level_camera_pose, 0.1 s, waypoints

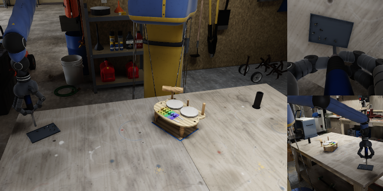R -577 666 999, -4 100 -1, -67 -4 -74, 11, tips 0 -19 157, 15 15 159, -15 14 160. Base. Camera 793, 0 50 87, 100 0 0
R356667500496600499433496426011t500500500i500500500m500500500 B500500500

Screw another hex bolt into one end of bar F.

R356667499496600498434496425001t500516489i500486492m500491497
